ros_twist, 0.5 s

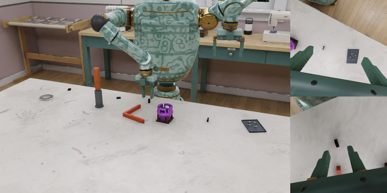R 352 -67 47, 1 7 -100, 34 94 7, 40. L 392 329 306, 0 0 -100, 0 100 0, 110. Base. Camera 1846 183 705, -90 -16 -40, -17 99 -1

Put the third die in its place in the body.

right_twist: {linear: {x: 0.004, y: 0.005, z: -0.005}, angular: {x: -0.13, y: 0.02, z: 0.21}}
right_gripper: {position: 0.040}
left_twist: {linear: {x: 0.000, y: 0.000, z: 0.000}, angular: {x: 0.00, y: 0.00, z: 0.00}}
left_gripper: {position: 0.110}
cmd_vel: {linear: {x: 0.000, y: 0.000}, angular: {z: 0.000}}
